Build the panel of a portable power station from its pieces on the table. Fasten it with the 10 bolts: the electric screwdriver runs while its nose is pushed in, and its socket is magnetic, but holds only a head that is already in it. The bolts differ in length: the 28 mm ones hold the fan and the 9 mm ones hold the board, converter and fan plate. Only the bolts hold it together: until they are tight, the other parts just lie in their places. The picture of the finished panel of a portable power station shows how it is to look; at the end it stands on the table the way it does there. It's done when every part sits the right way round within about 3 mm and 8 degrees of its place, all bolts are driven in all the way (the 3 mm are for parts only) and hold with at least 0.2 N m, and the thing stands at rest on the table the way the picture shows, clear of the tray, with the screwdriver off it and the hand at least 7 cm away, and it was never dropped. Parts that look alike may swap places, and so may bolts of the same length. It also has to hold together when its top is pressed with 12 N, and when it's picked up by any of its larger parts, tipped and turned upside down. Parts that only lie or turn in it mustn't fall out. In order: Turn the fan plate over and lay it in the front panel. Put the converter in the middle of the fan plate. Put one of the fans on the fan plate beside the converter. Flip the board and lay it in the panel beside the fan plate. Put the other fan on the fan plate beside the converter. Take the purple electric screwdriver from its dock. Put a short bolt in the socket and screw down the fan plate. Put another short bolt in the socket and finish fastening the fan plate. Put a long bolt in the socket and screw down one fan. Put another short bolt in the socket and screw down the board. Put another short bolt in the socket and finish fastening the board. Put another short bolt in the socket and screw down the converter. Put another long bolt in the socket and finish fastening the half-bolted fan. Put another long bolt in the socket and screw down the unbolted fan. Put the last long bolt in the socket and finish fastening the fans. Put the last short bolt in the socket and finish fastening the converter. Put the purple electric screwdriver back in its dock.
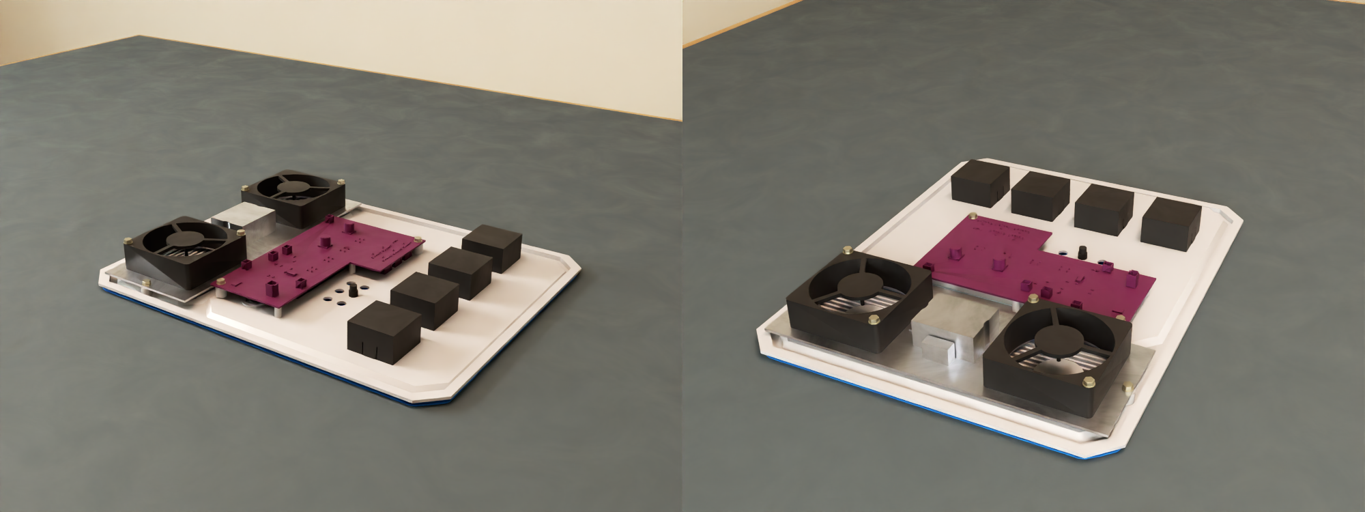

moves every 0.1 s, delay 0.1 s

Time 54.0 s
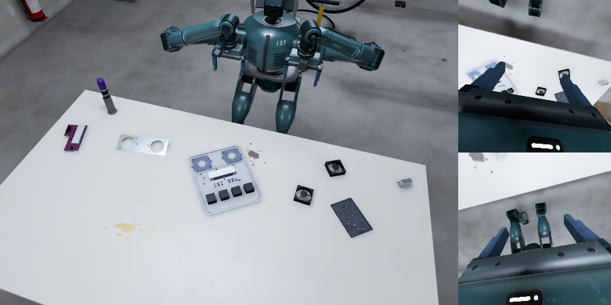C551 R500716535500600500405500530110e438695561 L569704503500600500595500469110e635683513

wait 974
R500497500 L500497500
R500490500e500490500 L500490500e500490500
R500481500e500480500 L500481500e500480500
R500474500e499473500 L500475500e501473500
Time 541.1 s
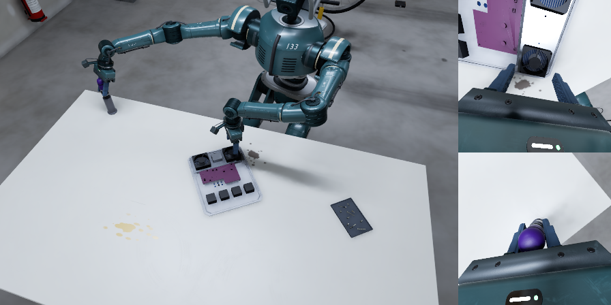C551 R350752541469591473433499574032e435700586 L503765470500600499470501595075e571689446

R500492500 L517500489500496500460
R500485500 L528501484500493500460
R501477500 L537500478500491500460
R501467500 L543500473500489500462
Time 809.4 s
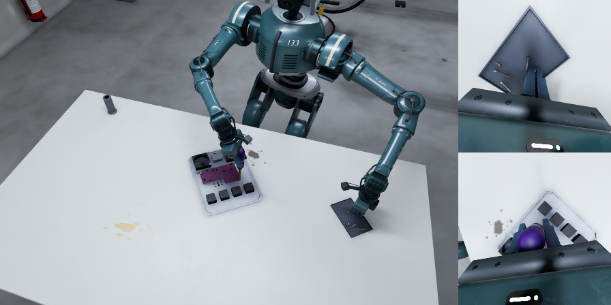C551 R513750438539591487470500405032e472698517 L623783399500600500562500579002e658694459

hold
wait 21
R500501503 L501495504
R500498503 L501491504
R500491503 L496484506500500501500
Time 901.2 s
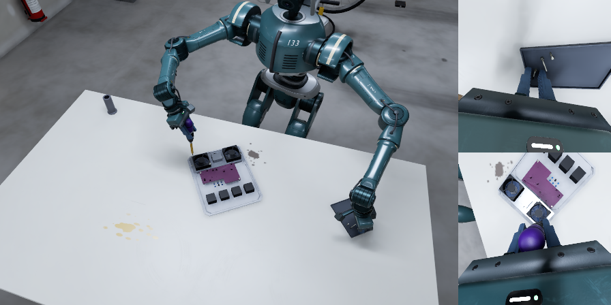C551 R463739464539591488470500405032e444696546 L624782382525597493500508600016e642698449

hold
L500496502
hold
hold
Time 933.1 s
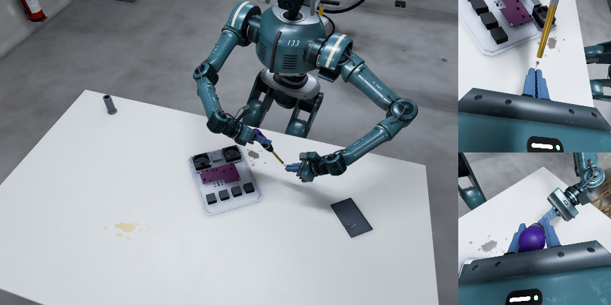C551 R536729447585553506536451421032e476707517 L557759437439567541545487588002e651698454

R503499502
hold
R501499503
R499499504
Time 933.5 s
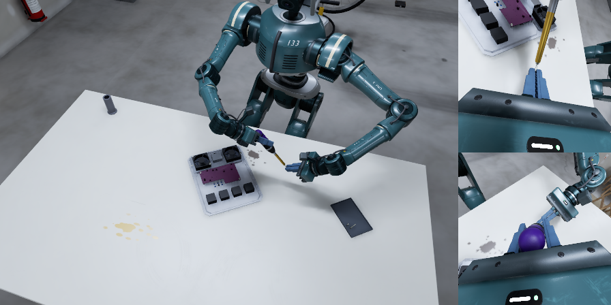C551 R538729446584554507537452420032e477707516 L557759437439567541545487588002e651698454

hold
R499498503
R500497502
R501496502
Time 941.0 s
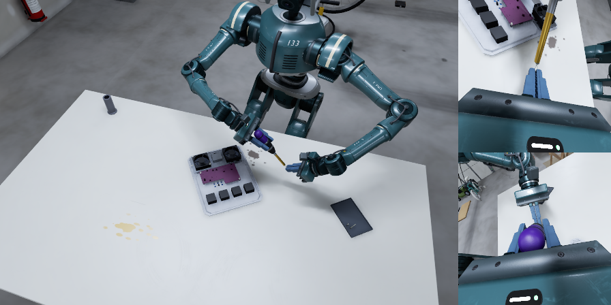C551 R538729443582545465454514412032e461713530 L557760437439567541545487588002e651698454

R499497504 L499496503
R500498503
R500498503
hold
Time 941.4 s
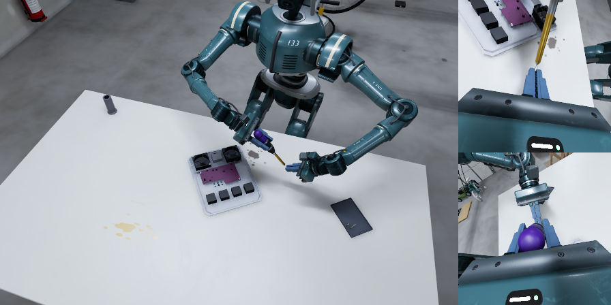C551 R538729443582545465454515412032e461713531 L557759437439567541545487588002e651698454

hold
R500497502
hold
R501496503
R501497504
R501497505
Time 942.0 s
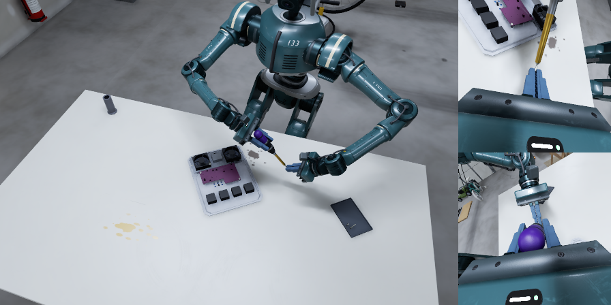C551 R538729443582545465455515412032e461713530 L557759437439567541545487588002e651698454

R500498505
R500499505497497500500
R500498504493491502500
R501498504487484504500
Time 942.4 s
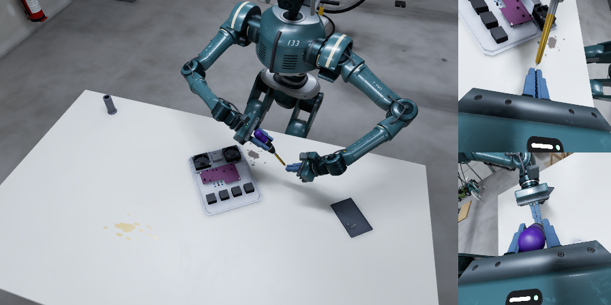C551 R538729443582545465455513411032e461713531 L557759437439567541545487588002e651698454

R501498506481477506500
R501498507477473506500
R500498507476471507500
R500498507476471507500
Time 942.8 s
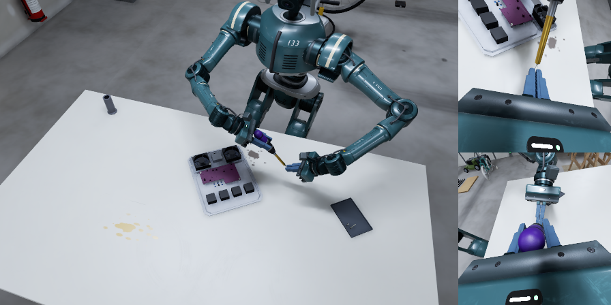C551 R538729444587545481484489402032e467714526 L557759437439567541545487588001e651698454

R499498507476471507500
R499499507476471507500
R499499506477472506500
R499498505485483504500
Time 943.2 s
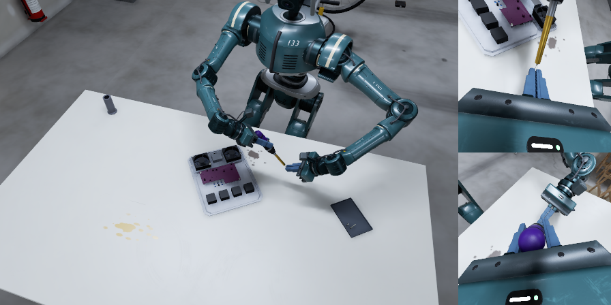C551 R538730445586550502526459413032e475709518 L557759437439567541545487588001e651698454

R500497504497498501500
R499496503503505499500
hold
hold
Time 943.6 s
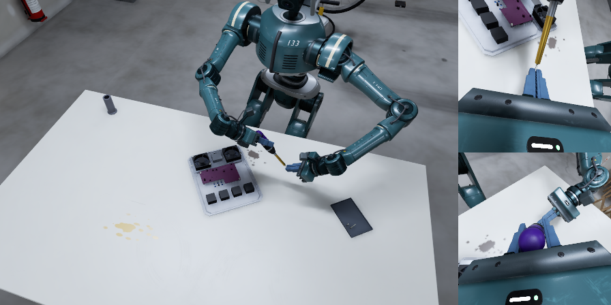C551 R538730446584553507537452421032e477707516 L557759437439567541545487588001e651698454

hold
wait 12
R500497504499501500500
hold
hold
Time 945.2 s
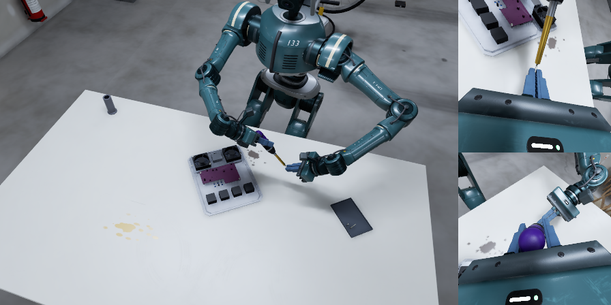C551 R538730446584553507537453420032e477707516 L557759437439567541545487588002e651698454

R499497503
hold
hold
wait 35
L499497504499500500514
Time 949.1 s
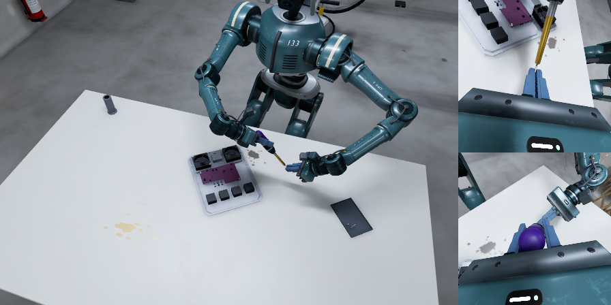C551 R538730446584553507536453420032e477707516 L557759437439567541545487588002e651698454

hold
hold
hold
hold
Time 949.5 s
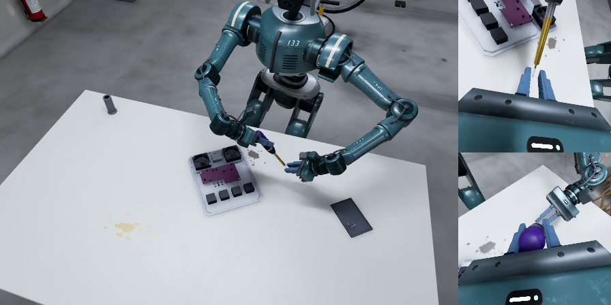C551 R538730446584553506536452420032e477707516 L557759437438567541545487588016e651697454

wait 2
L501496501
R498496504 L504493499500500499500
R497494504 L510489495500499498500
R494491506500500500500 L518487489500497495503
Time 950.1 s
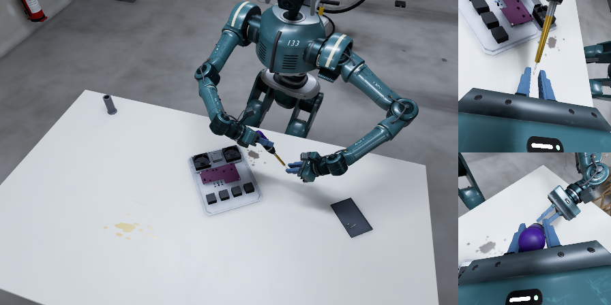C551 R538730446584553506536452420032e477707516 L558758436439568541545487588016e651697454

R488489509502502501500 L529492481501492489500e508488504
R483490513504505504500 L537500475501488483500
R479494516506508507500 L542507469501484479500
R478498518508510509500 L544511466501482477496
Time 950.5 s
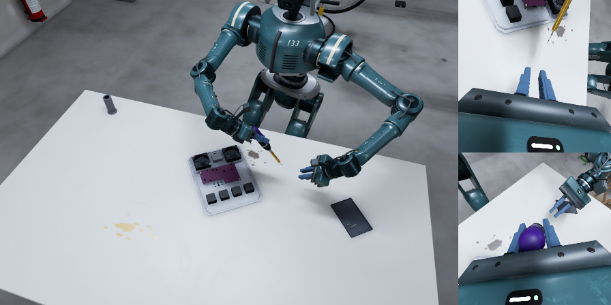C551 R533727448582557505534457416032e473706518 L571758426447577535531479593019e654693456

R475499519509511510500 L546512464500480476500
R475500520509512511500 L546511464499479476500
R475499520509513510500e479494518 L546511465497478478500
R476499520509513510500 L546510465496477479500
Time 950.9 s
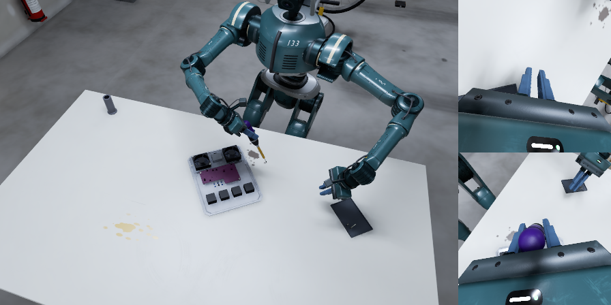C551 R523728455573568500524474407032e462704526 L590764410466591523495474596013e654692456

R476498520508513510500 L547508465494477479500
R475498522507514510500 L545505466493477480500
R474499523507514509500 L543507469492478482500
R474500523506514509500 L537510474492481485500
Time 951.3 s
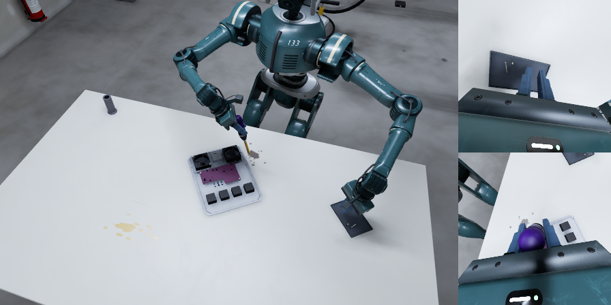C551 R513729462562578495507488401032e454701534 L610770395488599510458486589013e652692455

R474500523506515509500 L527516482493486489500
R475499523505516509500 L514518491495492493500
R475499522505515509500 L505515499
R476500521504514508500 L500508502
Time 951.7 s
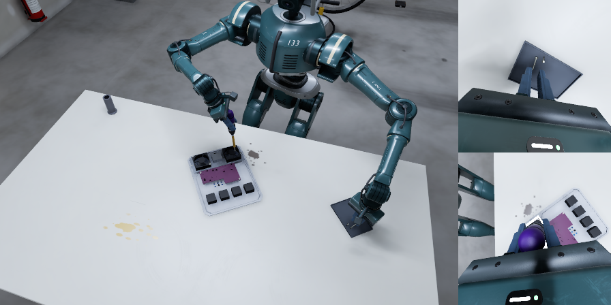C551 R503730469549586490486497401032e447697542 L620778386501600502441499581013e648695452

R480503519503512506500 L499502504
R485506515502510505500
R491509510
R496509507500502501500
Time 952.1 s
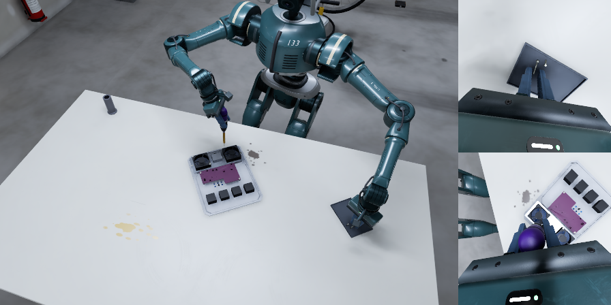C551 R496734475539591488470500404032e443695549 L620781386501600501441500581013e647696451

R499505505
R499500505
hold
hold
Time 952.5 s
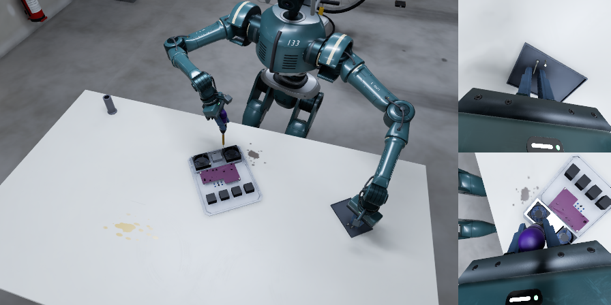C551 R496737475539591488470500405032e443696550 L620781386501600501442500581013e647696451

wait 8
R499495504
hold
hold
hold
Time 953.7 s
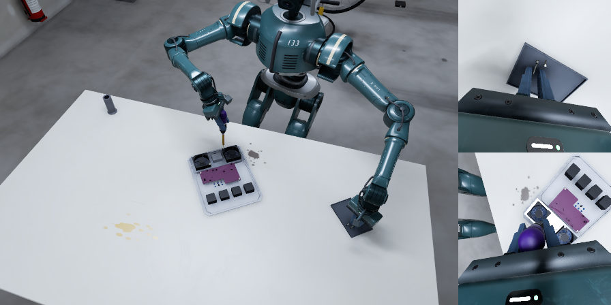C551 R496737475539591488470500405032e443697550 L620782386501600501442500581013e647697451

hold
hold
hold
hold
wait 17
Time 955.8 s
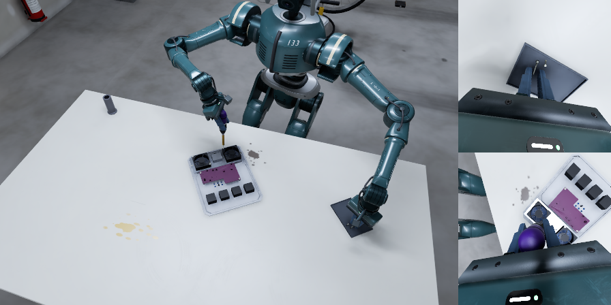C551 R496737475539591488470500405032e443697550 L620782386501600501442500581013e647697451

hold
hold
hold
hold
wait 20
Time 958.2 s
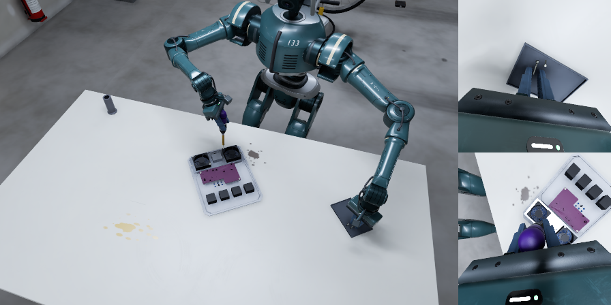C551 R496737475539591488470500405032e443697550 L620782386501600501442500581013e647697451

hold
hold
hold
hold
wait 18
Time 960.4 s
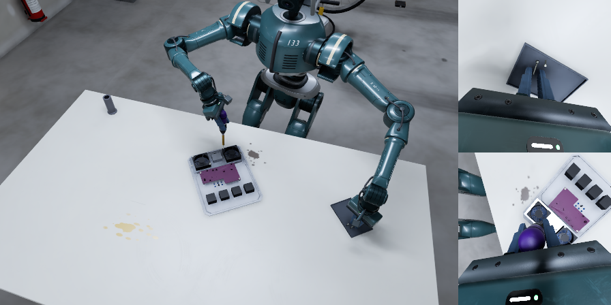C551 R496737475539591488470500405032e443697550 L620782386501600501442500581013e647697451

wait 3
R499495504
R498496504499500500500
R498496504
R498496504
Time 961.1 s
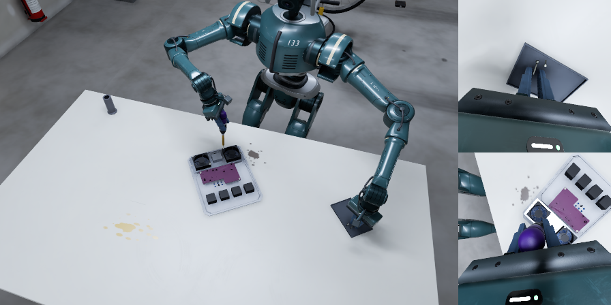C551 R496738475539591488470500405032e443697550 L620782386501600501442500581013e647697451

R499497504
R499498504
hold
hold
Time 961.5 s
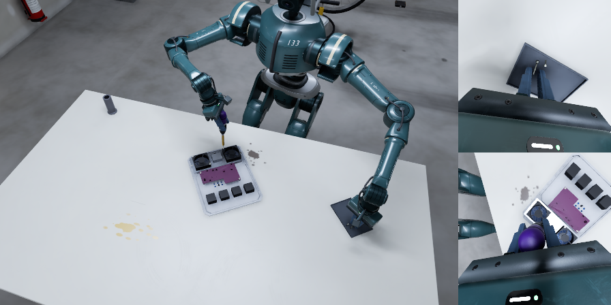C551 R496738475539591488470500405032e443697550 L620782386501600501442500581013e647697451

hold
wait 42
R499495504
R498493504
R498493504
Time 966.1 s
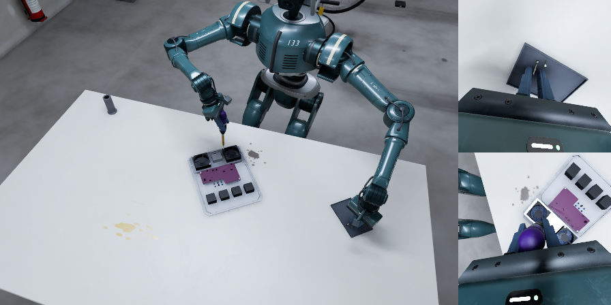C551 R496738475539591488470500405032e443697550 L620782386501600501442500581013e647697451

hold
R499495504
R499495504
R499496504
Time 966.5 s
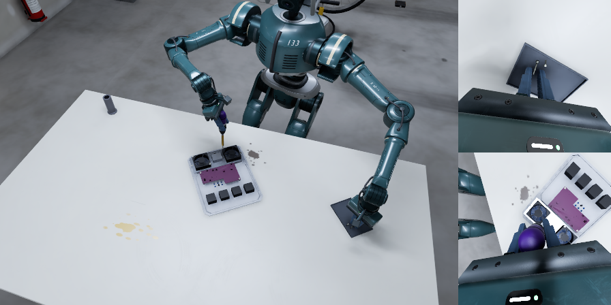C551 R496738475539591488470500405032e443697550 L620782386501600501442500581013e647697451

hold
R499495504
hold
hold
hold
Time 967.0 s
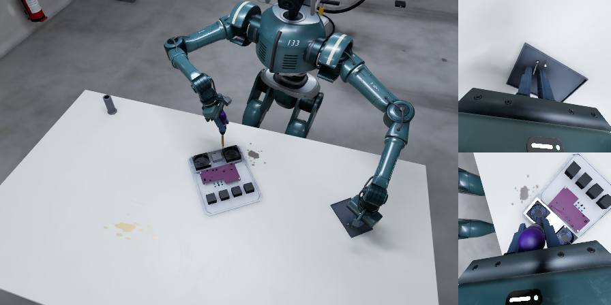C551 R496739475539591488470500405032e443697550 L620782386501600501442500581013e647697451

hold
hold
hold
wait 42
R500496504 L499492503499501500500
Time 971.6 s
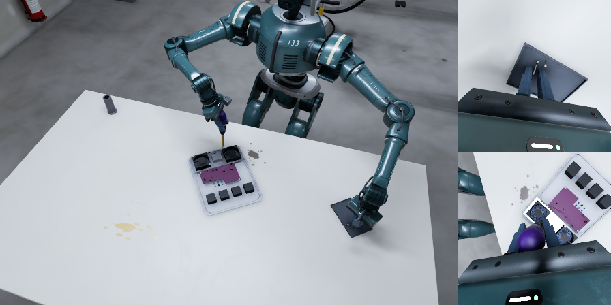C551 R496739475539591488470500405032e443697550 L620782386501600501442500581013e647697451

R500500504 L499495503498503501500
R500503504 L500497502498503501500
R499502504 L500496502499502500500
R499501504 L499495503
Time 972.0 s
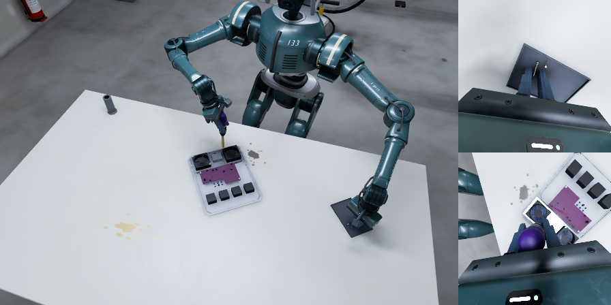C551 R496741475539591488470500405032e443698550 L620783386500600500444500583013e647697452

R499499504
R499498504 L499495503
hold
R499497505 L499495503499500500494
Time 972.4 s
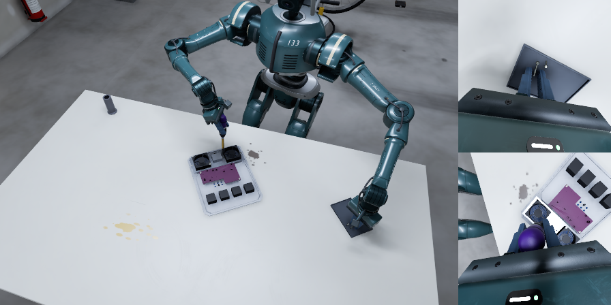C551 R496743475539591488470500405032e443699550 L620783386500600500444500583013e647697451

hold
R499497504
R499497503
L499495503499500500495
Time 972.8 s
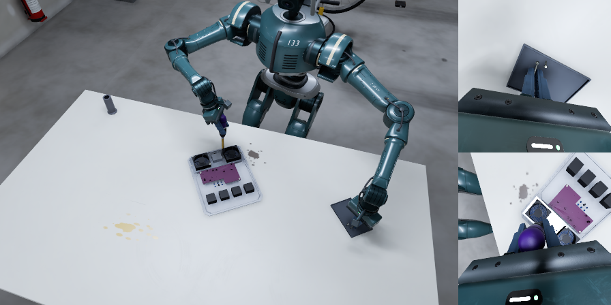C551 R496743475539591488470500405032e443699550 L620783386500600500444500583004e647697451

R500498504
R500500504
R500502505
R500502505
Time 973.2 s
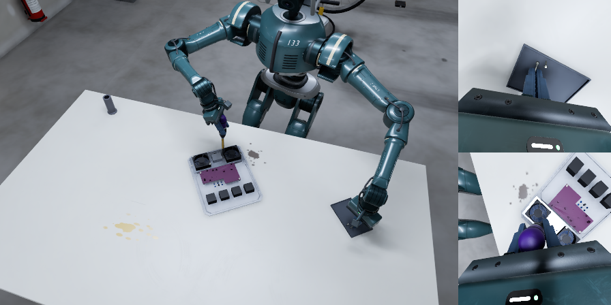C551 R496744475539591488470500405032e443700550 L620783386500600500444500583002e647697451

R499502505
hold
R499502505
hold
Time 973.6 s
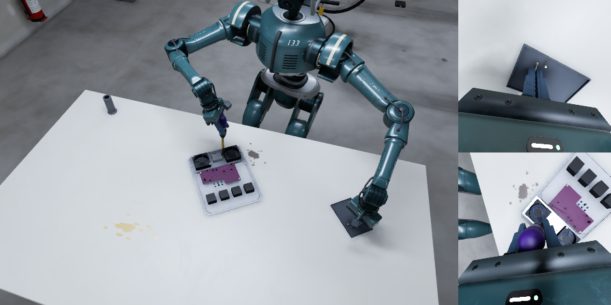C551 R496744475539591488470500405032e443700550 L620783386500600500444500583002e647697451

hold
hold
R500503504
hold
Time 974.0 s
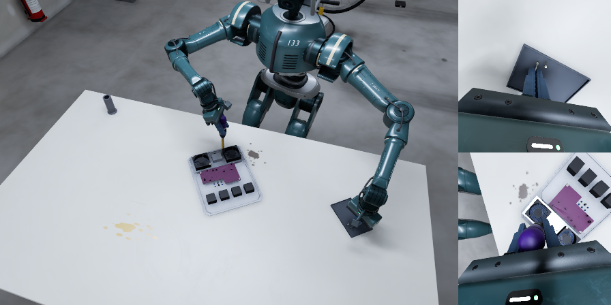C551 R496744475539591488470500405032e443700551 L620783386500600500444500583002e647697451

hold
hold
hold
hold
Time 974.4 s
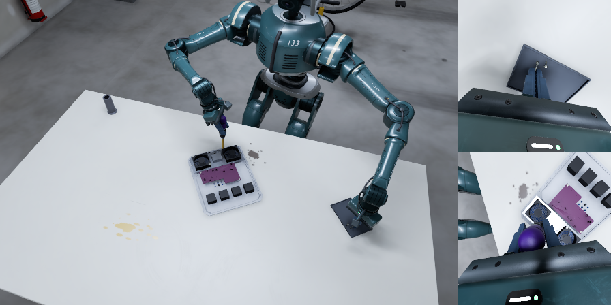C551 R496744475539591488470500405032e443700550 L620783386500600500444500583002e647697451

hold
hold
hold
hold
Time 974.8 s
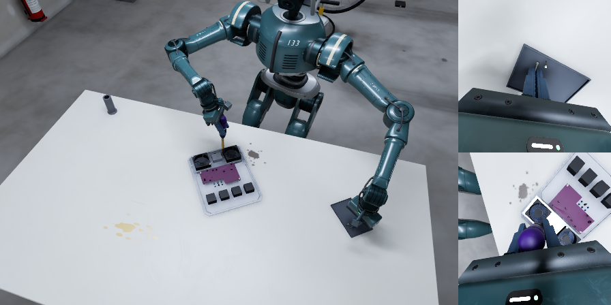C551 R496744475539591488470500405032e443700550 L620783386500600500444500583002e647697451

hold
R500502505
hold
hold
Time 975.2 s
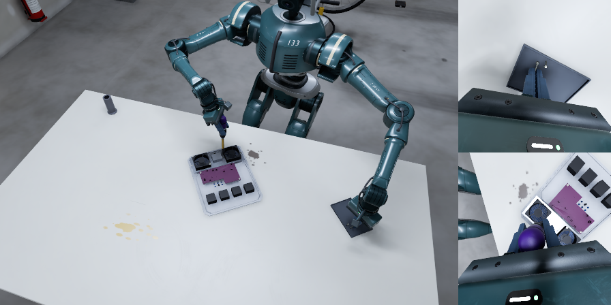C551 R496745475539591488470500405032e443700550 L620783386500600500444500583002e647697451

R499502504
hold
hold
R500502505
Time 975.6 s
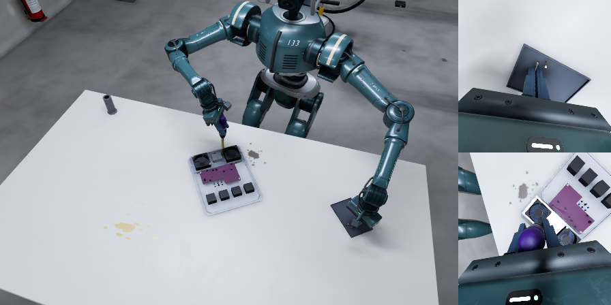C551 R496745475539591488470500405032e443700550 L620783386500600500444500583002e647697451

hold
hold
hold
R500502504
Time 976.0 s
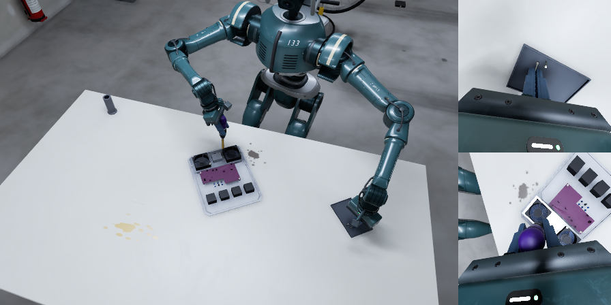C551 R496745475539591488470500405032e443700551 L620783386500600500444500583002e647697451

hold
R499502504
hold
hold
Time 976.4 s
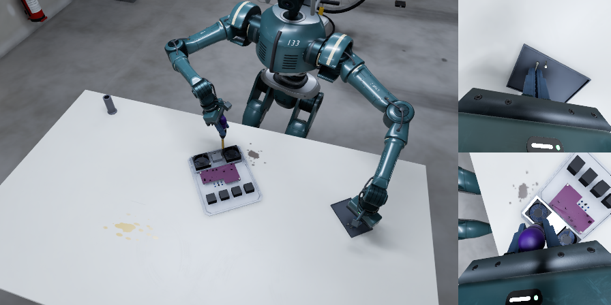C551 R496745475539591488470500405032e443700550 L620783386500600500444500583002e647697451

R500502505
hold
hold
hold
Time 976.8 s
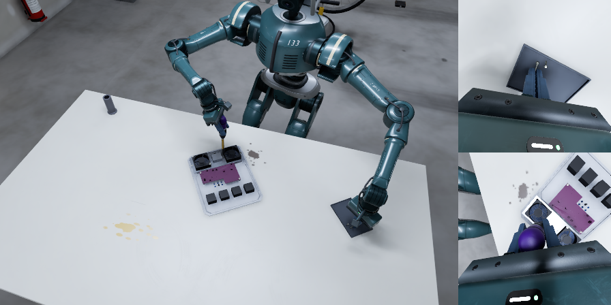C551 R496745475539591488470500405032e443700551 L620783386500600500444500583002e647697451

R500502504
hold
hold
R499502505
